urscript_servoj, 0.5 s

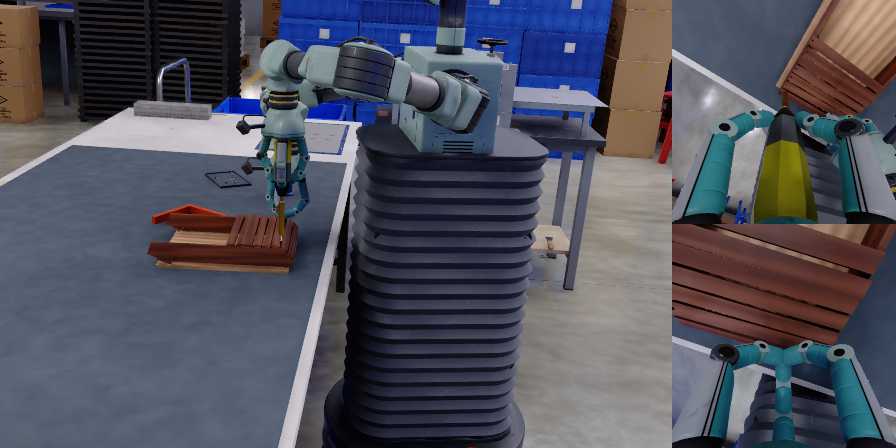R joints 79 4 -88 102 -136 106 -6, 402 95 74, 1 10 -99, -35 -93 -10, 0, tips 0 -6 132, 5 3 132, -6 3 131. L joints 114 48 -106 121 -108 103 1, 412 230 207, -2 2 -100, 81 -58 -3, 27, tips 0 22 146, 19 -10 146, -19 -10 146. Torso joints 306. Base. Camera 476 1782 652, -11 -94 -33, -99 10 5
servoj([1.3806, 0.0648, -1.5428, 1.7716, -2.3673, 1.8468, -0.0964]) # right
rq_move(255) # right
set_thumb([0.000, -0.006, 0.132]) # right
set_index([0.005, 0.003, 0.132]) # right
set_middle([-0.006, 0.003, 0.131]) # right
servoj([1.9843, 0.8461, -1.8585, 2.1045, -1.8781, 1.7898, 0.0223]) # left
rq_move(206) # left
set_thumb([0.000, 0.022, 0.146]) # left
set_index([0.019, -0.010, 0.146]) # left
set_middle([-0.019, -0.010, 0.146]) # left
set_torso([0.306])
set_base([0.000, 0.000, 0.0000])

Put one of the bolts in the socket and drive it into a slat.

set_thumb([0.000, 0.000, 0.127]) # right
set_index([-0.005, -0.002, 0.124]) # right
set_middle([0.005, -0.003, 0.123]) # right
servoj([1.9707, 0.8445, -1.8697, 2.0710, -1.8886, 1.7795, -0.0049]) # left
rq_move(233) # left
set_thumb([0.000, -0.006, 0.130]) # left
set_index([-0.011, 0.012, 0.123]) # left
set_middle([0.010, 0.011, 0.124]) # left
set_base([0.000, 0.000, 0.0005])
